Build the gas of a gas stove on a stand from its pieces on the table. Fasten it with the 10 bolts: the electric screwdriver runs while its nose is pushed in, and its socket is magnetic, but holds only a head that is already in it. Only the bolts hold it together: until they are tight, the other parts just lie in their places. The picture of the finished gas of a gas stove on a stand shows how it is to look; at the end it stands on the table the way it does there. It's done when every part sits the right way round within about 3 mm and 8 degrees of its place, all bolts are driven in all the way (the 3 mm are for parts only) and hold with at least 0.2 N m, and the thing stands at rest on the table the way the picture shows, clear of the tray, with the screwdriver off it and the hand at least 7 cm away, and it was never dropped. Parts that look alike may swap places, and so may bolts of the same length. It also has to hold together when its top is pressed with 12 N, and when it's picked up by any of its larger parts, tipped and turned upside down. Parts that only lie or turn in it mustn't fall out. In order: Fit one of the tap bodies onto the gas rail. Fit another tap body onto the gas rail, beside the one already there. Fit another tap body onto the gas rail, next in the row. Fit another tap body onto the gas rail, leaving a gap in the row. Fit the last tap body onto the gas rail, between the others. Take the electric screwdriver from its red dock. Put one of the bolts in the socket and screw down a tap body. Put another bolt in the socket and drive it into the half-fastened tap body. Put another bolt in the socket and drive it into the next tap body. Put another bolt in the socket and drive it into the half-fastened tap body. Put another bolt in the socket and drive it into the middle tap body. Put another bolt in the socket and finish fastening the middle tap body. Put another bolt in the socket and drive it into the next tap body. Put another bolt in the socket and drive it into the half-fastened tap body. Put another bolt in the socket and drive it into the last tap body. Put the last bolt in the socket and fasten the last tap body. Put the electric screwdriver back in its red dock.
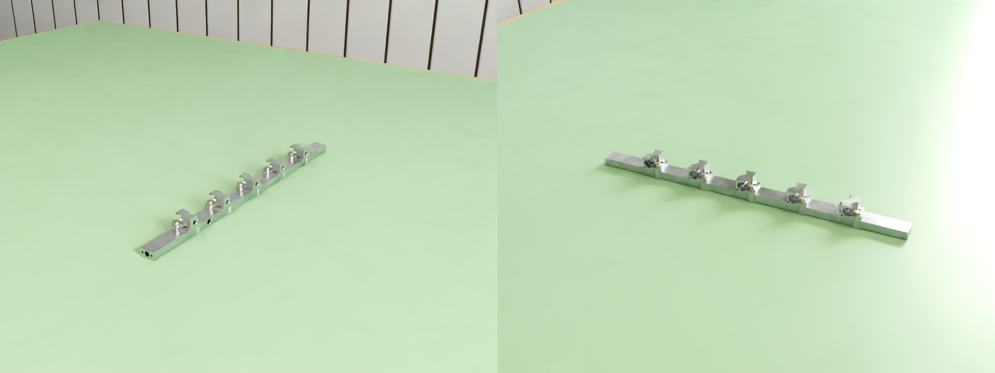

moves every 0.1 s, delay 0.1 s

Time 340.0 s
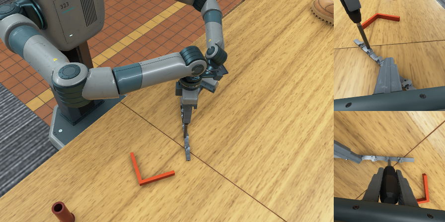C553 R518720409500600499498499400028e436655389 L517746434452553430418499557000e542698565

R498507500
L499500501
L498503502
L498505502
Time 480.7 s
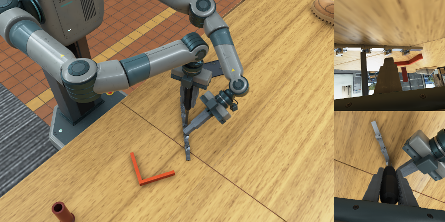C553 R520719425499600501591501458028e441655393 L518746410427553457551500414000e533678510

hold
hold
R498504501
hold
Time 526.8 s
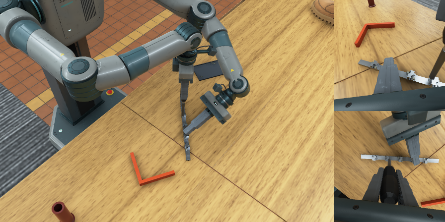C553 R516717434501600500498500400028e441653393 L518746410427553457449500586000e532685513

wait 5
R499501500
R499504501
R499507500
R499507500
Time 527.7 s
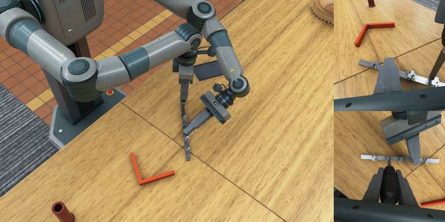C553 R516718434501600500498500400028e441654393 L518746410427553457449500586000e532685513

R499505500
R499506500
hold
R499505500
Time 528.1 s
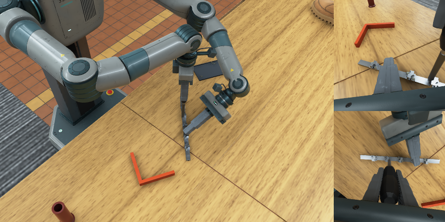C553 R516719434501600500498500400028e441655394 L518746410427553457449500586000e532685513

L499499501
R498504500
R498504500
L499500501
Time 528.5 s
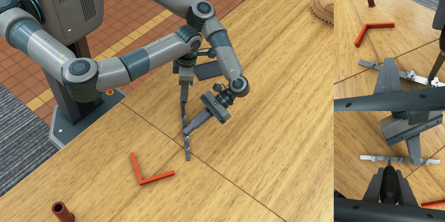C553 R516720434501600500498500400028e441655394 L518746410427553457449500586000e532685513

L499502500
L499503500
R498504500 L498504500
L498504501
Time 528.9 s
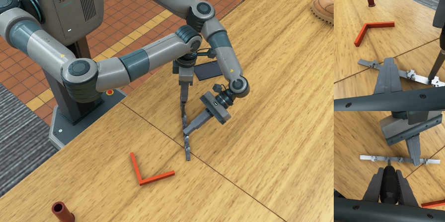C553 R516720434501600500498500400028e441655394 L518747410427553457449500586000e532685512

L497503501
L498503500
R498504500500500501500 L498503500
L499503501
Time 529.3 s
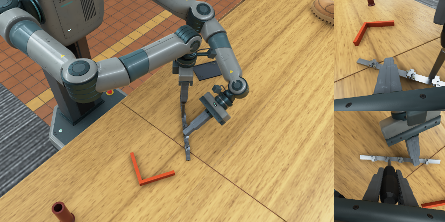C553 R516720434501600500498500400028e441655393 L518748410427553457449500586000e532686512

L499504501
L500506501
L499507501
hold
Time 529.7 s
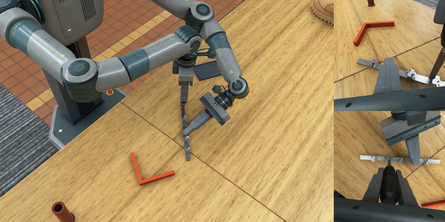C553 R516720434501600500498500400028e441655394 L518748410426552457449500586000e531687512

hold
L499508502
hold
hold
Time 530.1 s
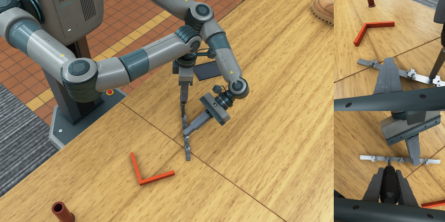C553 R516720434501600500498500400028e441655394 L518748410426552456449500586000e531687511

hold
hold
R499504500
hold
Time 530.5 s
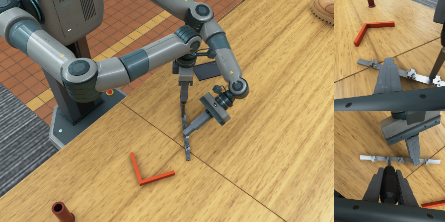C553 R516720434501600500498500400028e441655394 L518748410426551456449500586000e531687511

hold
hold
R498504500
hold
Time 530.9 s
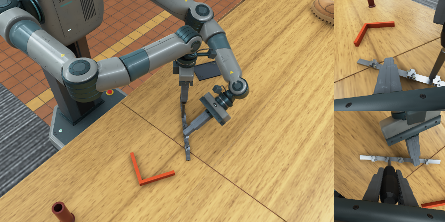C553 R516720434500600499498499400028e441655394 L518748410426551456449500586000e531687511

hold
hold
hold
hold
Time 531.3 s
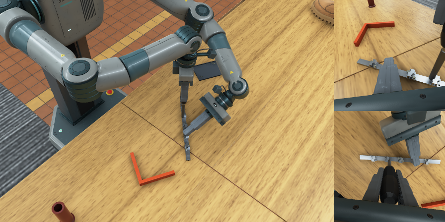C553 R516720434501600499498499400028e441655394 L518748410426551456449500586000e531687511

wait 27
R499501500
R499498500
R499496500
R498495500
R498494500
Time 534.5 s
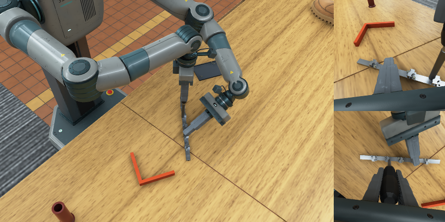C553 R516720434500600499498499400028e441655394 L518748410426551456449500586000e531687511

R498492499
R498489500
R498488500 L498507502
R498485501 L498505502
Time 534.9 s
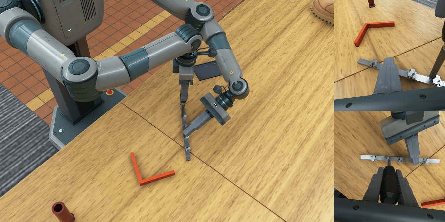C553 R516718434500600500498500400028e441654394 L518748409426551456449500586000e531687512

R498480502 L498501501
R497472507 L499494501
R494464514 L500486503502500499500
R490457523 L503478509503499499500
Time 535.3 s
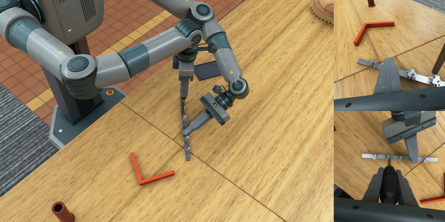C553 R516713434500600500498500400028e441651394 L518748410426552457449500586000e532687512

R486454530 L508474518505497499500e515477517
R484454532 L516478531508495499500
R484459531 L523485543512493499514
R486467525 L529491551515491500507
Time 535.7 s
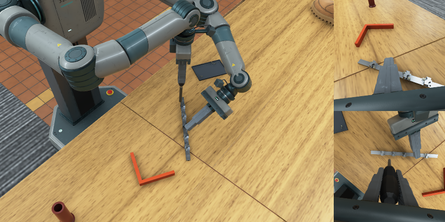C553 R512700442500600500498500400028e442643396 L520741413428555457447496585000e536680518

R489476519 L533496557517490500500
R493485511 L535498561519488499500
L535500564520487499504e516475545
L535500565520486499500
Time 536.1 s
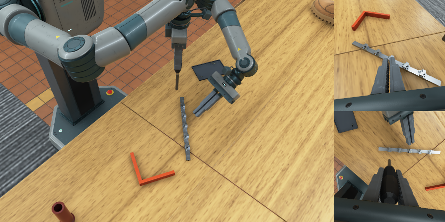C553 R509692448500600500498500400028e443638398 L530740430432562460439483577004e542673532

L536501566520485499503
L535501566521484498500
R498498500 L534503567522483498500e506473541
L532503568523481497500
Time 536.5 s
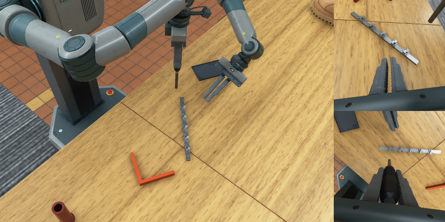C553 R509691449500600500498500400028e443638398 L541740450439570463427469561008e547665548

L531503569523479497500
L530502569524477496500
L529502569524475495503
L529504567525472494500
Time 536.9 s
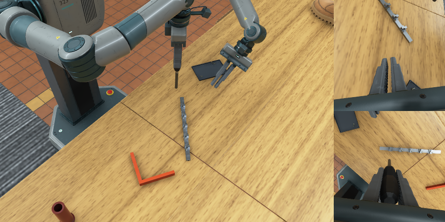C553 R509691449500600500498500400028e442639398 L551741470449580469416460536008e547656562

L528504565524470493500e496479537
L524503561524468493500e495486538
L520501558523467492500e495489538
L513500552522466491500e494493536
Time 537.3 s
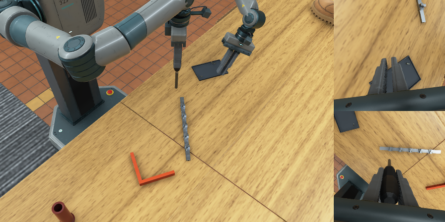C553 R509691449500600500498500400028e442639398 L560743490462590476408461498011e546649575

L507499546520466490500
L501499539519465489500e493496529
L497499534517464488500e493498525
L493501528516464487500e495501519
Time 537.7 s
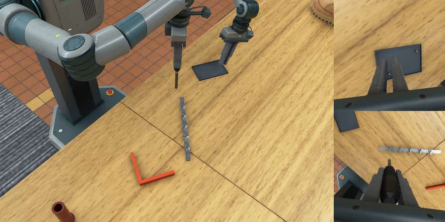C553 R509692449500600500498500400028e443638398 L563743505477596486413474458011e544646586

L490503521513466487500e497505513
L489507515511470488500
L489511511508476490500
L491516507506483493500
